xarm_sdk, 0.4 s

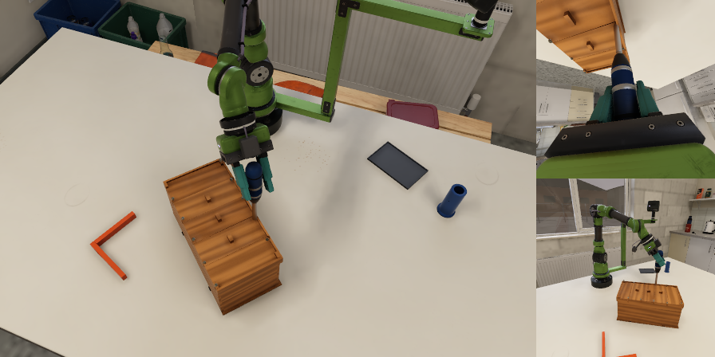R 424 181 291, 43 44 -79, -71 71 0, 38. Camera 871 370 1014, -54 -20 -82, -36 93 1
arm.set_servo_cartesian([423.8, 180.8, 291.1, 179.8, 37.8, -135.1])
arm.set_gripper_position(347)

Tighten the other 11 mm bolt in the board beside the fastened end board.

arm.set_servo_cartesian([423.7, 180.8, 287.7, 179.6, 38.0, -135.2])
arm.set_gripper_position(256)
